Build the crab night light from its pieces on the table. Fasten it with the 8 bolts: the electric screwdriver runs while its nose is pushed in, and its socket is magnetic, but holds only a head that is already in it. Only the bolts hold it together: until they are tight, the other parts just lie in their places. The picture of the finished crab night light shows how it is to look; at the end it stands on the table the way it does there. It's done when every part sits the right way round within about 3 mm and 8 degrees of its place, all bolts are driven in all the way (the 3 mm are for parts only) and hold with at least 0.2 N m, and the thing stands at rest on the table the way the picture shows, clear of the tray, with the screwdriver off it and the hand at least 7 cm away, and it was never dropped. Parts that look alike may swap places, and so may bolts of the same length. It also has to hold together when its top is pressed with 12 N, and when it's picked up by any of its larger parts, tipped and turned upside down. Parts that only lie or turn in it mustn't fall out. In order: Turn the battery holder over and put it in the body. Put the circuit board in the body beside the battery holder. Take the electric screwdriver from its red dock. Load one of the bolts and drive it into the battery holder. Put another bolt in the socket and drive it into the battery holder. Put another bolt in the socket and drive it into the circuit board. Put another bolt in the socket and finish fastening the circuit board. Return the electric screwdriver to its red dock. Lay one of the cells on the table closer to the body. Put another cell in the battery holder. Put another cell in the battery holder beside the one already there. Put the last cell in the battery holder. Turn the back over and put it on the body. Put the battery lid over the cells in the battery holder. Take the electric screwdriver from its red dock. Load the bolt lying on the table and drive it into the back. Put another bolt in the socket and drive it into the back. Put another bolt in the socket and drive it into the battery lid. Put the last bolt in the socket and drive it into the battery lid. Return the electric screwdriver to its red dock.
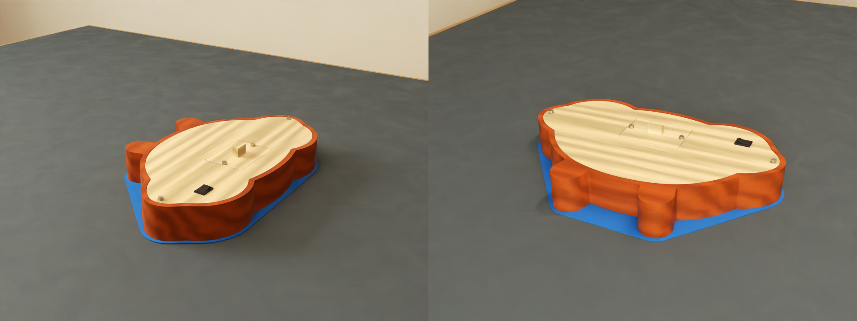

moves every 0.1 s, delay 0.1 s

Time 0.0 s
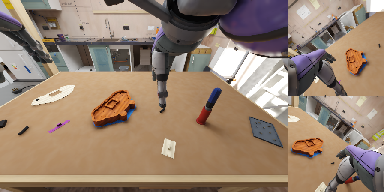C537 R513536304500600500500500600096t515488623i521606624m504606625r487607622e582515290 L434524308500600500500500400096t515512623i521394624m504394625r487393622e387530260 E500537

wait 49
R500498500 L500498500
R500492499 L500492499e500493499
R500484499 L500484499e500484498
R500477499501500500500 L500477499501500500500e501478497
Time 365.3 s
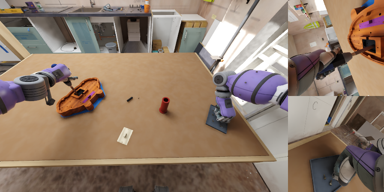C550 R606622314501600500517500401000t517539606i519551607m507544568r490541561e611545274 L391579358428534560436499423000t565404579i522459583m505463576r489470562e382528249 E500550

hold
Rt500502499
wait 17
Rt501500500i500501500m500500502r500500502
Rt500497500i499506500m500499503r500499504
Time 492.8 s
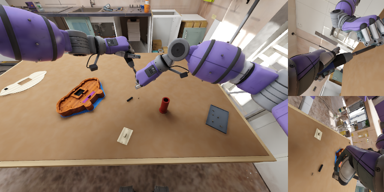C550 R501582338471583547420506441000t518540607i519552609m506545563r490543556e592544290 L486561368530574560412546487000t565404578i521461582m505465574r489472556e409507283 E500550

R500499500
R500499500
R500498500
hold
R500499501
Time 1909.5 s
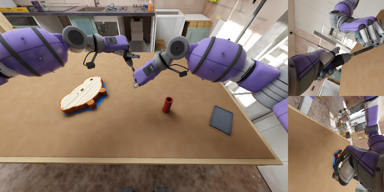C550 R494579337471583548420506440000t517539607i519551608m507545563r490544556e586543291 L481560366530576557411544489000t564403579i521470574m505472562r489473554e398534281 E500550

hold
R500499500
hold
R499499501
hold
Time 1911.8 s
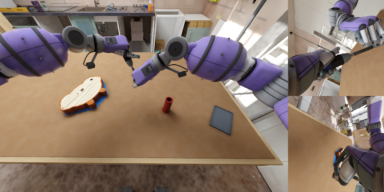C550 R493579337477582552417511445000t517539607i519551608m507545563r490544556e586541292 L481560366530576557411543489000t564403579i521470574m505472562r489473554e397534281 E500550

R499500499506509494500
R499500500505508494500
R499500500505508493500
R499500500506509493500
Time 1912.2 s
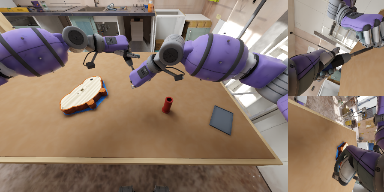C550 R494579338490580560413522456000t517539607i519551608m507545563r490544556e585537293 L481560366530576557411544489000t564403579i521470574m505472562r489473554e398534281 E500550

R499500500506509494500
R499500500505508494500
R498500500505508494500
R498500500505508494500
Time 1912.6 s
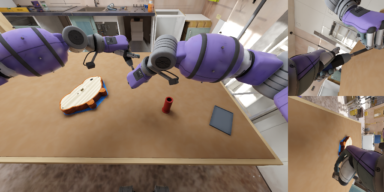C550 R494579338506575566411534470000t517540607i519551608m507545563r490544556e581535295 L481560366530576557411544489000t564403579i521470574m505472562r489473554e398534281 E500550

R499499500
hold
hold
hold
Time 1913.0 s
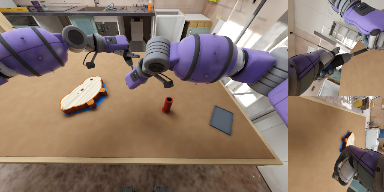C550 R494579338516570569411541479000t517539607i519551608m507545563r490544556e579534296 L481560366530576557411544489000t564403579i521470574m505472562r489473554e398534281 E500550

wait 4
R500500500
R500501499
R501501499500500499500
R501501499
hold
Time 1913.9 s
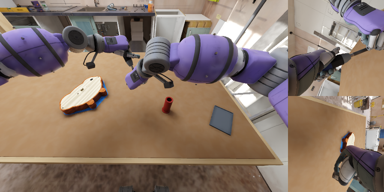C550 R494579338516570569411541479000t517539607i519551608m507545563r490544556e579534296 L481560366530576557411544489000t564403579i521470574m505472562r489473554e398534281 E500550

hold
R500500499
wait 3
Rt503515490
hold
Rt502513492i503487490
Rt502510494i502490492
Rt502508496i502492494
Rt501506497i501494496
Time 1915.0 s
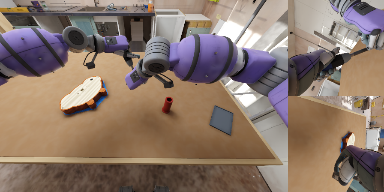C550 R494579338517570569411541479000t517539607i519551608m507545563r490544556e578534296 L481560366530576557411544489000t564403579i521470574m505472562r489473554e397534281 E500550

Rt501504498i501495497
Rt501503498i501496497m500500501r500499501
Rm500500502r500499502
Rt501502499m500499503r500499503
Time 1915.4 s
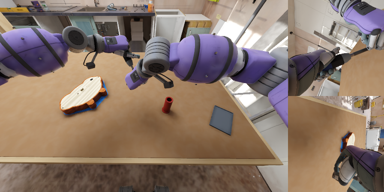C550 R494579338517570569411541479000t517539607i519551608m507545563r490543556e578534296 L481560366530576557411544489000t564403579i521470574m505472562r489473554e397534281 E500550

Ri500497498m500499503r500499503
Rt500502499m500499503r500499503
Rm500500503r500499503
Ri500498498m500500503
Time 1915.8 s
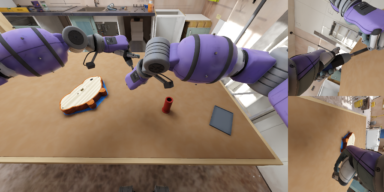C550 R494579338517570569411542479000t518539607i519551608m507544566r490542559e578534296 L481560366530576557411544489000t564403579i521470574m505472562r489473554e397534281 E500550

Rt500501499r500499502
Rm499500502
hold
Rr500500501
Rm500500501
hold
hold
Rt500501500
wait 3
Rm500500501
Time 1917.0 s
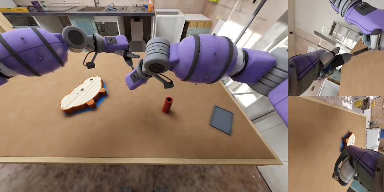C550 R494579338517570569411541479000t517539606i519552608m506543571r490541563e578534296 L481560366530576557411544489000t564403579i521470574m505472562r489473554e398534281 E500550

hold
hold
hold
hold
hold
hold
hold
hold
hold
hold
hold
hold
hold
hold
hold
hold
Ri500498499
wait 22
L498497502
L495492506
L491487509
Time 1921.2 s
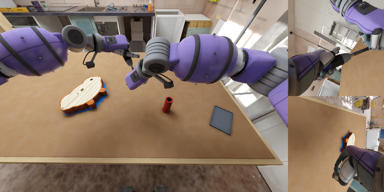C550 R494579338517570569411541479000t517539606i519552608m506543571r490541563e578534296 L480559367530576557411544489000t564403579i521470574m505472562r489473554e398534281 E500550

R500501500t500501499 L488485510500499501500
L484489509501498502500
L477495506503496505500
R499498498t500501500 L469502503504493508500
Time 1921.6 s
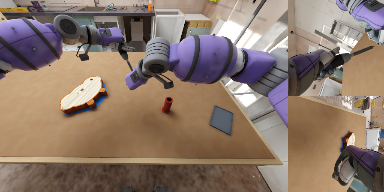C550 R494579338517570569411541479000t517539606i519551607m506543571r490541563e578534296 L474554371527576559410542488000t564403579i521470574m505472562r489473554e398533282 E500550

R498493493 L462505501506491510500e483489483
R499490491500501501500 L459507500507491510500
R504490491500504502500 L457508500507491511500
R512492494499507503500 L458509499506491511500e485492481
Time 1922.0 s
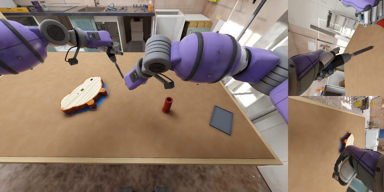C550 R494577335517570569411541480000t517540606i519551607m506543571r490541563e579533296 L457557372509572569407530480000t564403579i521470574m505472562r489473554e391530275 E500550

R521492497498511505500 L456508499506490512500
R527493498498514506500 L456507500507490512500
R528493498498515507500 L458507501507490511500
R528493498498516507500e523498486 L457508501506490511500
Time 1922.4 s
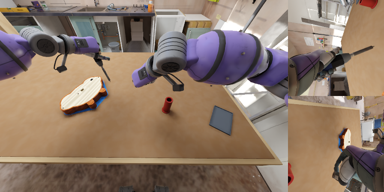C550 R504574333523574564406533495000t517540606i519551607m506543571r490541563e586533293 L437561373486564576406516469000t564403579i521470574m505472562r489473554e385528267 E500550

R528494498498516507500 L457508502506490511500
R528495499498516507500 L457509502506490511500
R528495499498516507500 L457510502507490511500
R529494498498516507500 L457510502507491511500
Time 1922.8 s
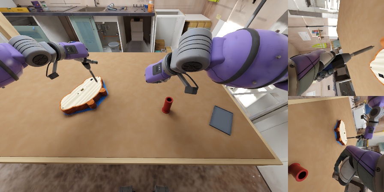C550 R515571333528578556404524515000t517540606i519551607m506543571r490541563e596533286 L419564373467554577410506457000t564403579i521470574m505472562r489473554e382530260 E500550

R529493497498516507500 L459509501506491511500
R530493498498516507500 L466508501505492509500
R529494499498516507500 L479509501504495506500
R528494499498516507500 L489510501
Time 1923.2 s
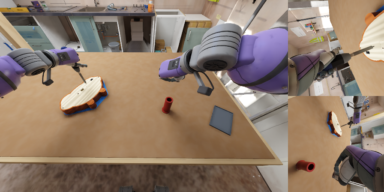C550 R529568331532583545409513540000t517540606i519551607m506543571r490541563e605533278 L400568374449539576416497445000t564403579i521470574m505472562r489473554e380535256 E500550

R528494499498516507500e516495481 L496509500500499501500
R528493499498516507500 L499506500e500501501
R529492499498516507500
R529492499498516508500
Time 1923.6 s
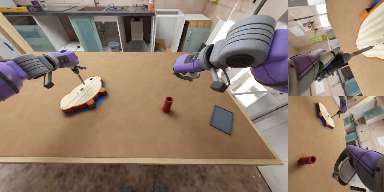C550 R541565331532588535421505561000t517540606i519551607m506543571r490541563e612531269 L398571374447537576417496444000t564403579i521470574m505472562r489473554e380536256 E500550

R530493499498516508500
R530493499497516507500
R529493499497516507500
R530493500498516507500
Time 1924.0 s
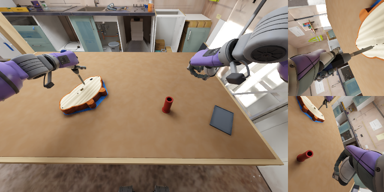C550 R554562330529593524438499578000t517540606i519551607m506543571r490541563e617530260 L398571374447537576417496444000t564403579i521470574m505472562r489473554e380536256 E500550

R530494499498516507500
R530495499498516507500
R531494499498516507500 L501500500500500499500
R531494498498516507500e506493480
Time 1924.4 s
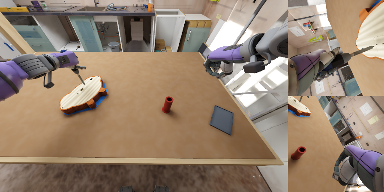C550 R566560329524596516456496590000t517540606i519551607m506543571r490541563e621529251 L398571374447537576417496444000t564403579i521470574m505472562r489473554e380536256 E500550

R531494498498516507500
R530494498498516507500 L500499499
R530494498498516507500
R530492498498515507500
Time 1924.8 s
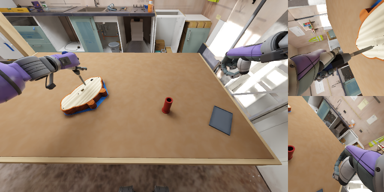C550 R581558328515599507482496598000t517540606i519551607m506543571r490541563e623528244 L398573375447537576417497444000t564403579i521470574m505472562r489473554e380537256 E500550

R531493498498516507500
R530494498498516507500
R527495498498514506500
R522496498499511505500
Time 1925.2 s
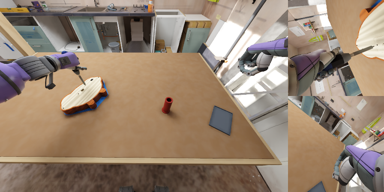C550 R592556328506600502503498600000t517540606i519551607m506543571r490541563e625527238 L398573375447537576417497444000t564403579i521470574m505472562r489473554e380537256 E500550

R517497498499509503500
R510498499499506502500
R504499500
R501500500
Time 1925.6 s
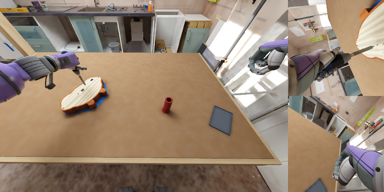C550 R599554327500600500518500598000t517540606i519551607m506543571r490541563e625526236 L398573375447537576417497444000t564403579i521470574m505472562r489473554e380537256 E500550

hold
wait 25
L501502499
L501504499
L501504499
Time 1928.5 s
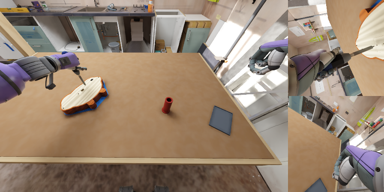C550 R599554327500600500518500598000t517540606i519551607m506543571r490541563e625526236 L398573374447537576417497444000t564403579i521470574m505472562r489473554e380537256 E500550

L500504499
L500503499
L500501500
L500501500
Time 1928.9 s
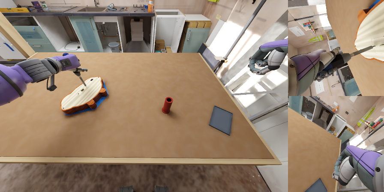C550 R599554327500600500518500598000t517540606i519551607m506543571r490541563e625526236 L398575374447537576417497444000t564403579i521470574m505472562r489473554e380538256 E500550

L500502500
L500502500
L500502499
hold
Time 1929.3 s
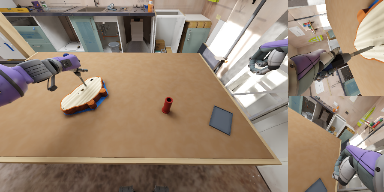C550 R599554327500600500518500598000t517540606i519551607m506543571r490541563e625526236 L398576375447537576417497444000t564403579i521470574m505472562r489473554e380538256 E500550

hold
L501500500
hold
hold
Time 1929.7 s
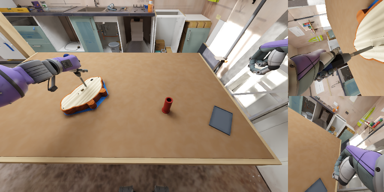C550 R599554327500600500518500598000t517540606i519551607m506543571r490541563e625526236 L398576374447537576417497444000t564403579i521470574m505472562r489473554e380539256 E500550

hold
hold
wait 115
L500501500
L500503499
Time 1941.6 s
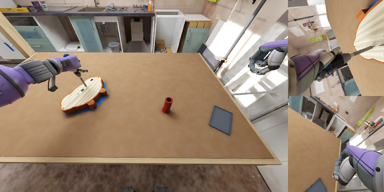C550 R599554327500600500518500598000t517540606i519551607m506543571r490541563e625526236 L398576374447537576417496444000t564404579i521470574m505472562r489473554e380539256 E500550

L500504499
L500503499
L500504499
L500506499
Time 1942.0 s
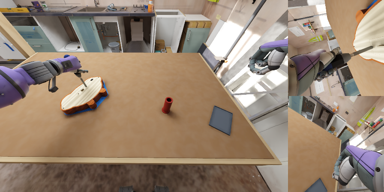C550 R599554327500600500518500598000t517540606i519551607m506543571r490541563e625526236 L398577374447537576417497444000t564403579i521470574m505472561r489473554e381539256 E500550

L500507500
L500506500
hold
L500505500
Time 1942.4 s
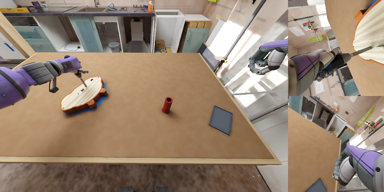C550 R599554327500600500518500598000t517540606i519551607m506543571r490541563e625526236 L398578375447537576417497444000t564403579i521470574m505472561r489473554e381540257 E500550

hold
hold
hold
L500505500
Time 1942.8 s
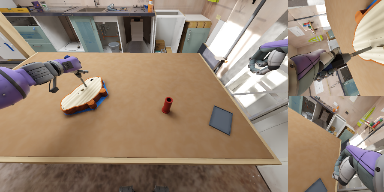C550 R599555327500600500518500598000t517540606i519551607m506543571r490541563e625526236 L398578375447538576417497444000t564403579i521470574m505472561r489473553e381540257 E500550

hold
hold
L501505500
hold
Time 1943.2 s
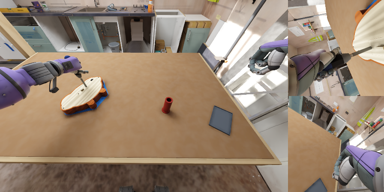C550 R599554327500600500518500598000t517540606i519551607m506543571r490541563e625526236 L398578375447538576417497444000t564403579i521470574m505472561r489473553e381540257 E500550

hold
hold
L500505500
hold
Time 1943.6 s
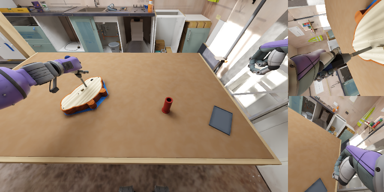C550 R599554327500600500518500598000t517540606i519551607m506543571r490541563e625526236 L398578375447538576417497444000t564403579i521470574m505472561r489473553e381540257 E500550

hold
L500505500
hold
hold
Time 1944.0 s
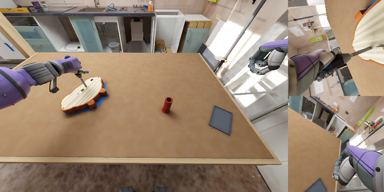C550 R599554327500600500518500598000t517540606i519551607m506543571r490541563e625526236 L398578375447538576417497444000t564403579i521470574m505472561r489473553e381540257 E500550

L500505500
hold
L501505499
hold
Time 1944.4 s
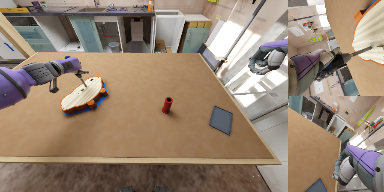C550 R599554327500600500518500598000t517540606i519551607m506543571r490541563e625526236 L398579375447538576417497444000t564403579i521470574m505472561r489473553e381540257 E500550

L500506500
hold
L500505500
hold
